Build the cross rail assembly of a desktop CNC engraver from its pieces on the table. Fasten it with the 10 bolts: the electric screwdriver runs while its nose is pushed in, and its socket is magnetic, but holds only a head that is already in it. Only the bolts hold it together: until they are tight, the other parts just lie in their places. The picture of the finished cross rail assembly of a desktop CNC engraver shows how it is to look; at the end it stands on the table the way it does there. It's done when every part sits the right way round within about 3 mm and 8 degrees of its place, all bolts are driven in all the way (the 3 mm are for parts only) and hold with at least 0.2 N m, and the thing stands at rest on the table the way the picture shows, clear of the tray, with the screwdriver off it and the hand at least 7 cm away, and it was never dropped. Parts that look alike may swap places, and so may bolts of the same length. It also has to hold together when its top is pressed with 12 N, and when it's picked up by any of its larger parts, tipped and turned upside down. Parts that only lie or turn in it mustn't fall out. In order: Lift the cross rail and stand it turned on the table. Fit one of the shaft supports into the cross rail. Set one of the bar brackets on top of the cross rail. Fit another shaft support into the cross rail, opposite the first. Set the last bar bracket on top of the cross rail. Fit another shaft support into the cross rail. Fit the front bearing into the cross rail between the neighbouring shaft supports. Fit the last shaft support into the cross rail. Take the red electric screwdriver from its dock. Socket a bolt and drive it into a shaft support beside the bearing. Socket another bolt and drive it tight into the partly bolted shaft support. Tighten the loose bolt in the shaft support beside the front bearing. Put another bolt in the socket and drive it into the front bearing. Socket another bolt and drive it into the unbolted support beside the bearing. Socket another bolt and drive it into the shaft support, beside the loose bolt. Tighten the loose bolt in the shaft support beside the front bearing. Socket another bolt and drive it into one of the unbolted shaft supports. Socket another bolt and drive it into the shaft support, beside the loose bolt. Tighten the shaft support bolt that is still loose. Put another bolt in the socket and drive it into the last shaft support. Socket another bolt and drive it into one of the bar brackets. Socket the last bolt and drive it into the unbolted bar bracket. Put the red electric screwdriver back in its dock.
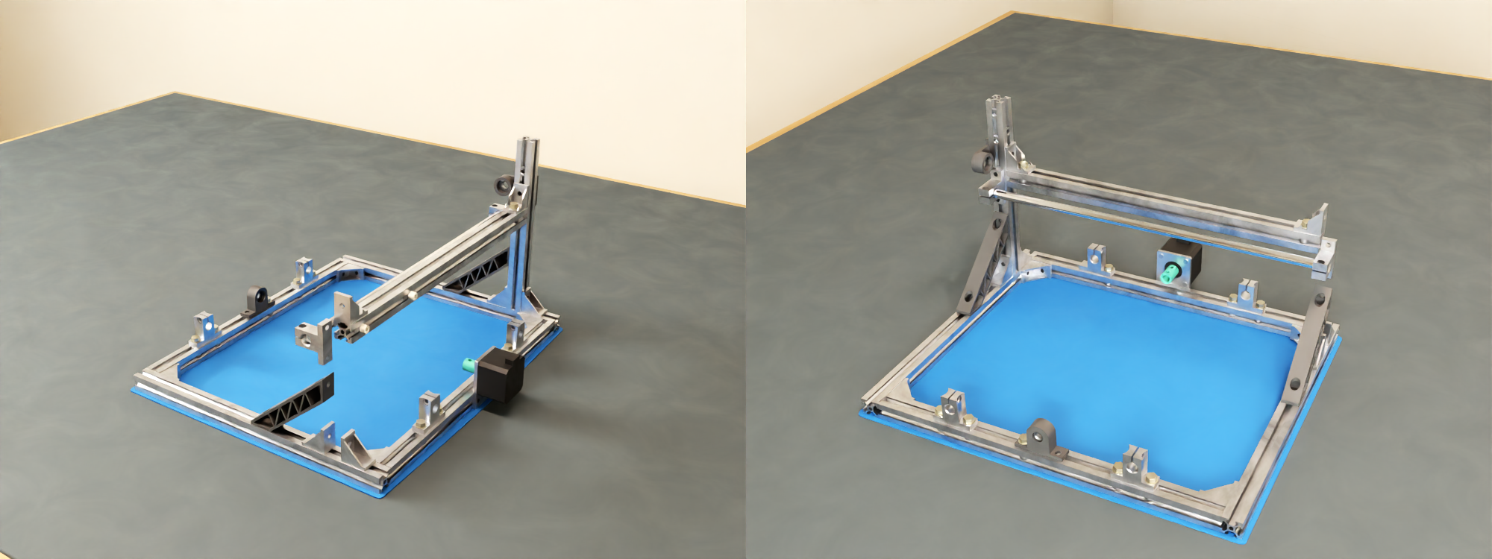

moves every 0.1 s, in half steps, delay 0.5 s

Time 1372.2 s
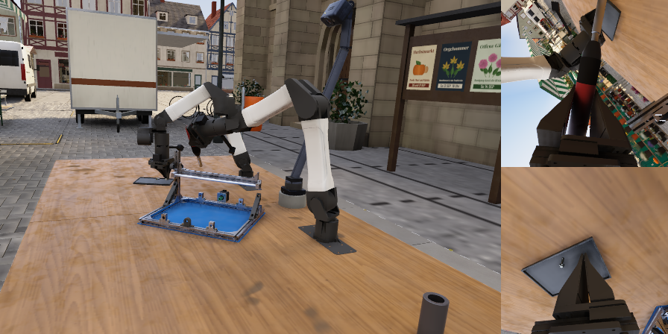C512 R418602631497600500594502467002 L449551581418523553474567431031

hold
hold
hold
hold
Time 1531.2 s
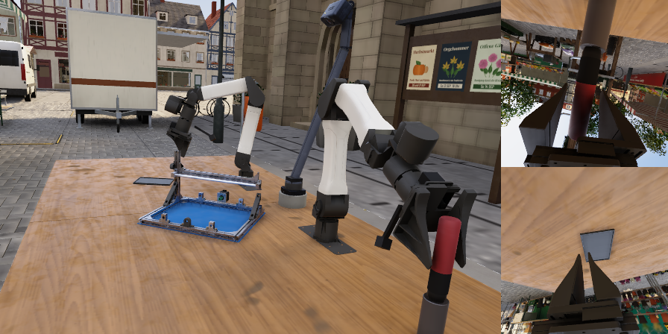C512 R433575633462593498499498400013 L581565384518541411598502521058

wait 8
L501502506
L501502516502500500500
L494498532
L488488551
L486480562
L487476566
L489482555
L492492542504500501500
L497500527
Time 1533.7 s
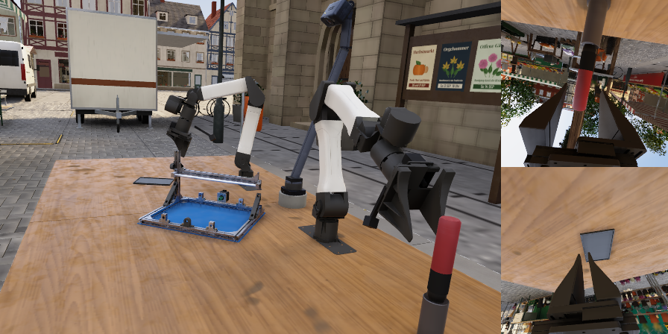C512 R433575633462593498499498400013 L579560397518542411598502521058

hold
hold
hold
hold
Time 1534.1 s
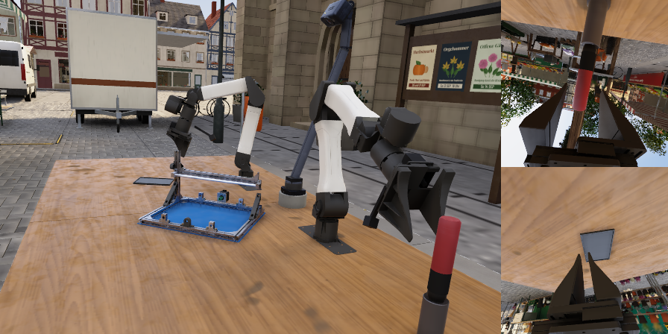C512 R433575633462593498499498400013 L579560397518542411598502521058

hold
hold
hold
hold
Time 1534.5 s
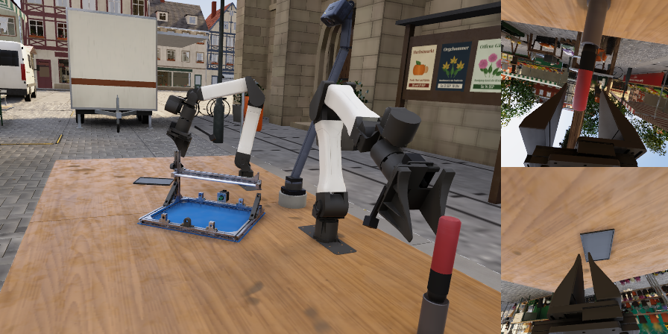C512 R433575633462593498499498400013 L579560397518542411598502521058

done
